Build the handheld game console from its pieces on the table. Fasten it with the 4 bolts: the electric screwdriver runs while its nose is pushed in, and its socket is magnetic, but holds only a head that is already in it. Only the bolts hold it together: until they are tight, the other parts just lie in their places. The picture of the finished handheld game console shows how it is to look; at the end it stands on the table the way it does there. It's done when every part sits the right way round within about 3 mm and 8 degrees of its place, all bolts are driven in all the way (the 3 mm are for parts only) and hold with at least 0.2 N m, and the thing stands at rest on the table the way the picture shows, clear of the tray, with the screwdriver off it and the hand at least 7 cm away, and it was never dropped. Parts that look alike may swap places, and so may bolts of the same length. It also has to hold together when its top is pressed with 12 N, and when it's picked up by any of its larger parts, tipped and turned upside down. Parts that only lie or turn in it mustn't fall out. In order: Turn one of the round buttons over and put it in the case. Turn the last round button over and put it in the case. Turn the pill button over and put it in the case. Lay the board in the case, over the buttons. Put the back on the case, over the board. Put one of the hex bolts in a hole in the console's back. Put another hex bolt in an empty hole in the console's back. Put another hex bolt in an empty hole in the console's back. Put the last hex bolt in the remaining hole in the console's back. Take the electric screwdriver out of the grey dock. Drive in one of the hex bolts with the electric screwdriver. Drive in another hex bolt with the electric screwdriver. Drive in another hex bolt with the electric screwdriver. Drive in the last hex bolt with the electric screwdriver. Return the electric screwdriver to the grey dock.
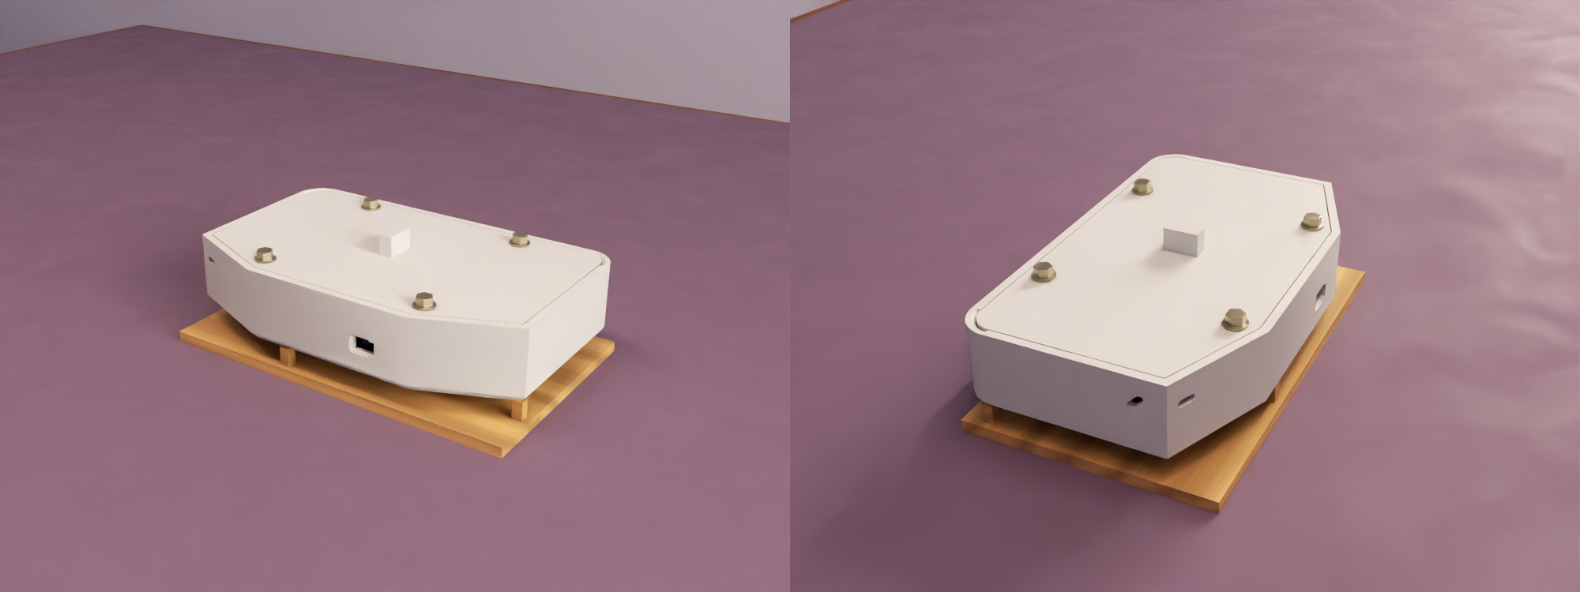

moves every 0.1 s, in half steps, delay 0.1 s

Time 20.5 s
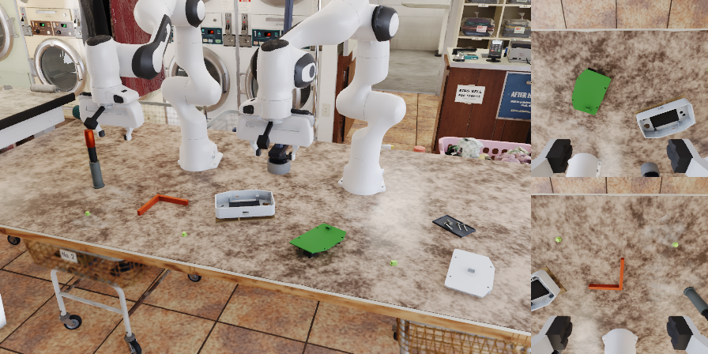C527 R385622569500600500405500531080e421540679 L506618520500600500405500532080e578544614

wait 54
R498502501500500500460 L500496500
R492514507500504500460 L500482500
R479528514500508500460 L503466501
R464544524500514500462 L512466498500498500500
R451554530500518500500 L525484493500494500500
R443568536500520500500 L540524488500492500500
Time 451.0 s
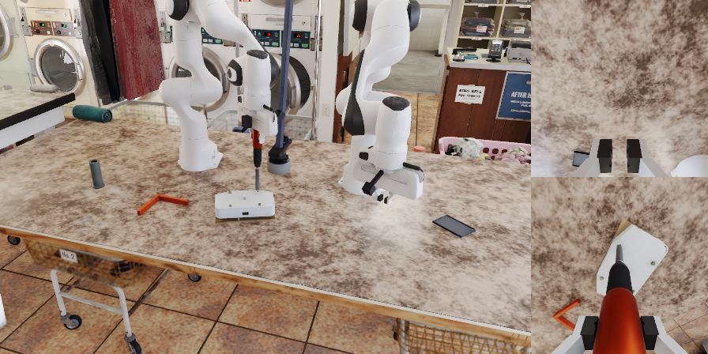C527 R494639604498600500553501415034e435539696 L584656524500600500428500569012e597540623

R499516498
hold
R502498499499500498500
R499498496
R497502499496500499500
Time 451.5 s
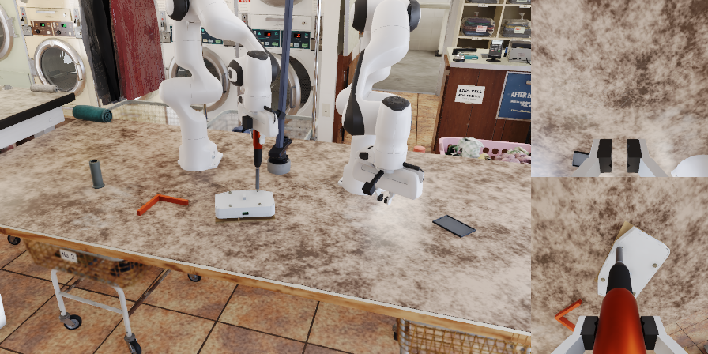C527 R494638604499600501553501415034e435539695 L584656524500600500428500569012e597540623

hold
hold
hold
R500504500
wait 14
R499498503
R497490503
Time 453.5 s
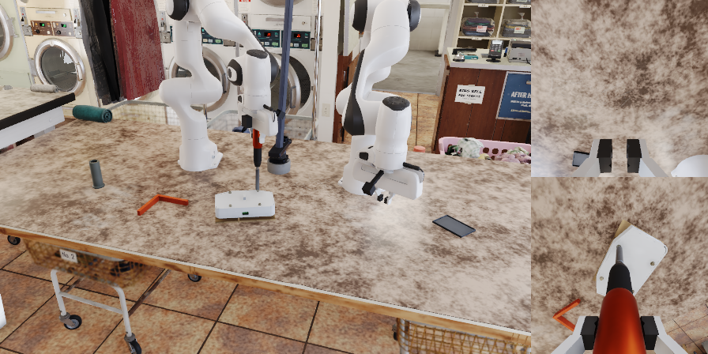C527 R494639604499600500553500415034e435539695 L584656524500600500428500569012e597540623

R499488503
hold
hold
R500498500502500499500
hold
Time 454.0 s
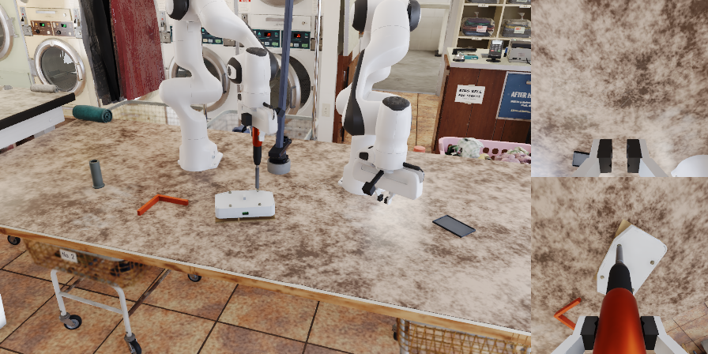C527 R494637604499600500553500415034e435538697 L584656524500600500428500569012e597540623

hold
hold
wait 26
R500496500
R499492503
R499488503
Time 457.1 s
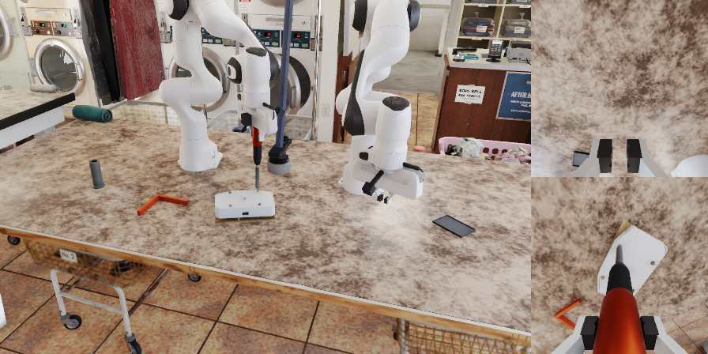C527 R494637605499600500553500415034e435538697 L584656524500600500428500569012e597540623

R499490503
hold
hold
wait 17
R502500499
R504500499
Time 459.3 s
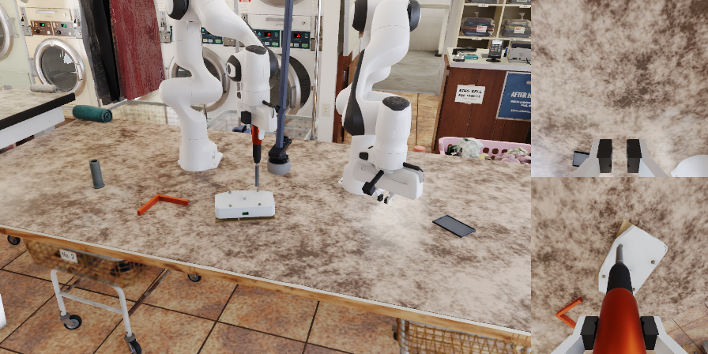C527 R494636605500600500553500415034e435538698 L584656524500600500428500569012e597540623

R506502498
R504504499
R500506500
R498506501
R498506501
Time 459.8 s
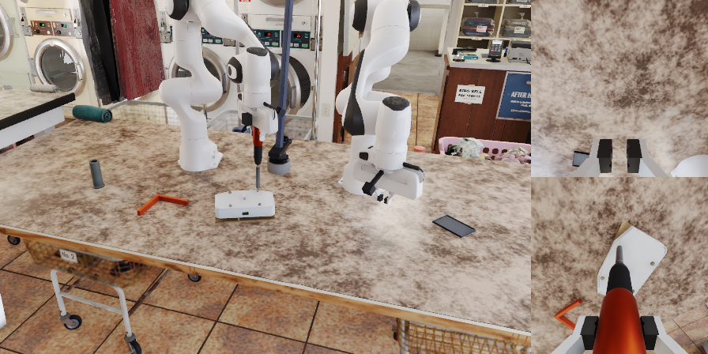C527 R494637605500600500553500415034e435538697 L584656524500600500428500569012e597540623

R500506500
R502504499
R500504500
hold
R498504501
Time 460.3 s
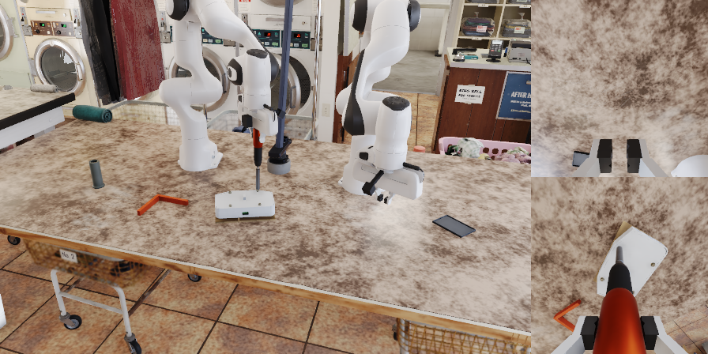C527 R494638605500600500553500415034e435539696 L584656524500600500428500569012e597540623

R501506502
R501508502
R501510502
R501512502
R501512502
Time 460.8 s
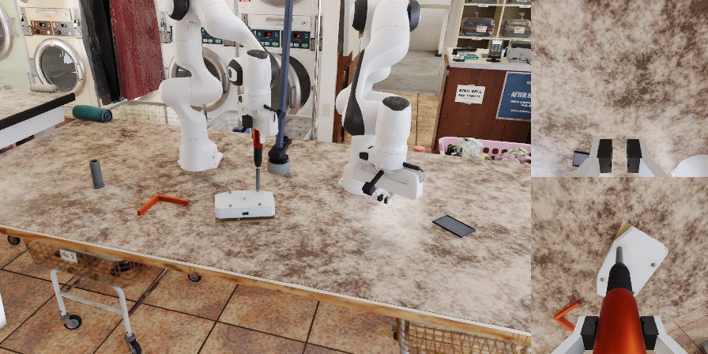C527 R495639605499600500553500415034e435539696 L584656524500600500428500569012e597540623

R498512501
R498512501
R498508501499500498500
R500508500
hold
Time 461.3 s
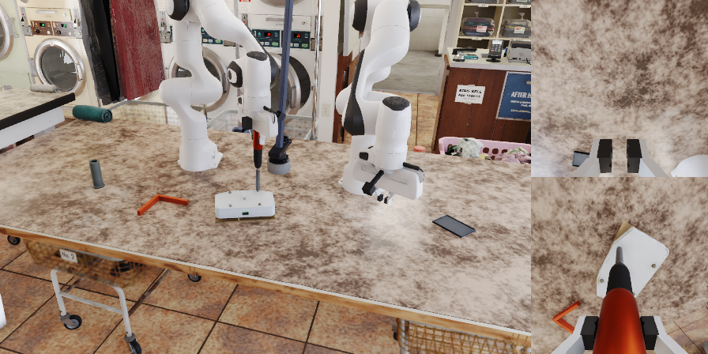C527 R494640605500600500553500415034e435539695 L584656524500600500428500569012e597540623

hold
R500508500
hold
hold
R501506502
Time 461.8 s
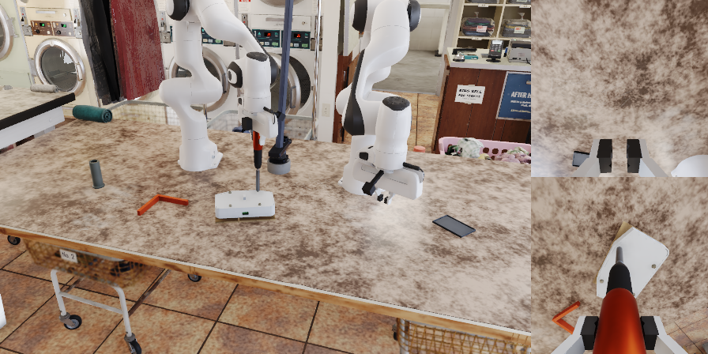C527 R495641605499600500553500415034e436539695 L584656524500600500428500569012e597540623

hold
hold
R500508500
hold
R502508499
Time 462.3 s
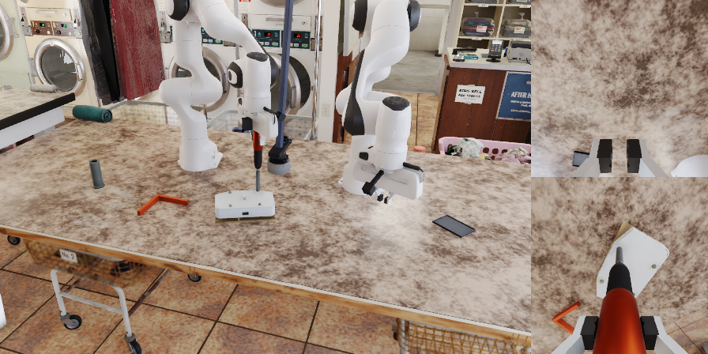C527 R495641605499600500553500415034e436539695 L584656524500600500428500569012e597540623

hold
R500508500
hold
hold
hold
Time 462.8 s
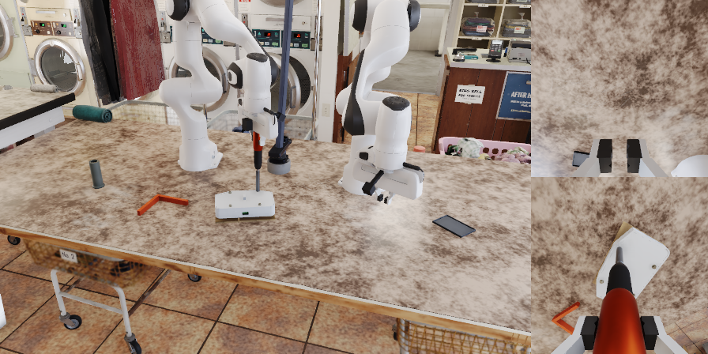C527 R495641605499600500553500415034e436539694 L584656524500600500428500569012e597540623

hold
hold
hold
R500508500
hold
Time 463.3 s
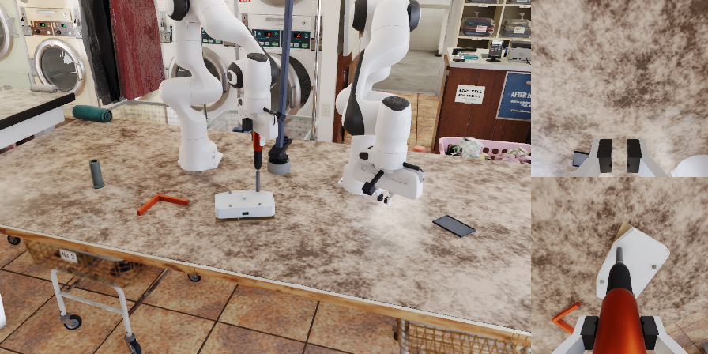C527 R495641605499600500553500415034e436539694 L584656524500600500428500569012e597540623

hold
R501506502
hold
hold
hold
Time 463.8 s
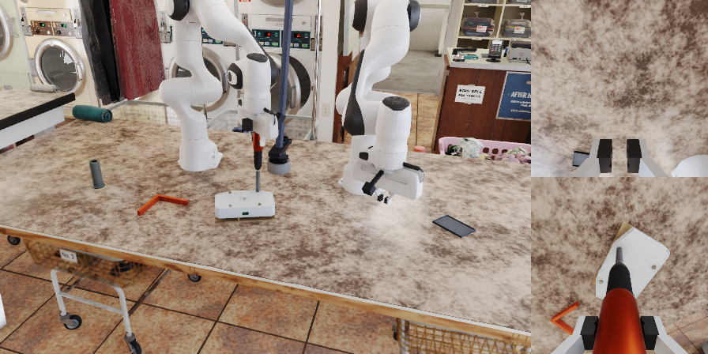C527 R495642605499600500553500415034e436539694 L584656524500600500428500569012e597540623

R502506499
R502508499
hold
R501508502
hold
hold
